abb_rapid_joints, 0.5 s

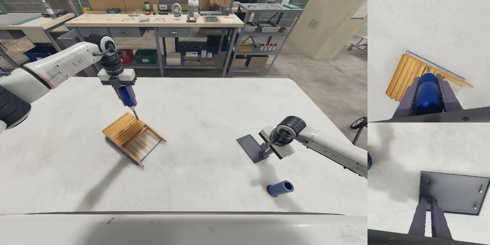R joints 29 63 -51 103 -129 81 -73, 406 -406 19, 7 -18 -98, 94 33 1, 10. L joints 81 32 -77 62 -100 93 28, 594 266 191, 0 0 -100, -1 -100 0, 37. Torso joints 406. Base. Head 0 52. Camera 144 0 608, 62 0 -79, 0 -100 0
T_ROB_R: MoveAbsJ [29.1,62.9,-51.0,103.4,-128.6,81.2,-73.0], vmax, fine, tool0;
T_ROB_R: g_MoveTo 10.5;
T_ROB_L: MoveAbsJ [81.4,32.2,-77.4,61.6,-100.3,93.5,27.8], vmax, fine, tool0;
T_ROB_L: g_MoveTo 36.6;
Set_torso [406.4];
Set_base [0.0,0.0,0.0];
Set_head [0.1,52.0];

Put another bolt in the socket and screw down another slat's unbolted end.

T_ROB_R: MoveAbsJ [29.5,63.5,-50.5,103.6,-127.3,81.7,-73.7], vmax, fine, tool0;
T_ROB_L: MoveAbsJ [81.0,32.3,-77.5,61.6,-100.4,93.0,27.7], vmax, fine, tool0;
T_ROB_L: g_MoveTo 0.1;
Set_base [-0.1,-0.1,0.0];
Set_head [0.2,52.1];
